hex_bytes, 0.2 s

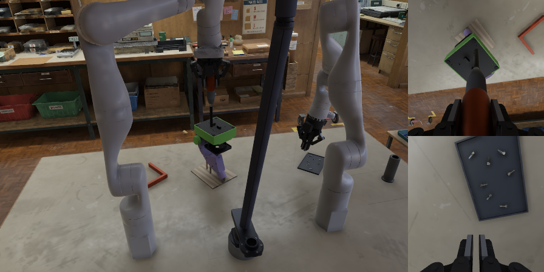R 426 695 1107, -18 98 0, 63 12 -76, 7. L 12 348 993, 2 95 31, -100 1 4, 34. Camera 813, -2 50 87, 100 3 0

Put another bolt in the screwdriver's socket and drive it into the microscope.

8898458C279B892A6DE6F800800800800800800FFE
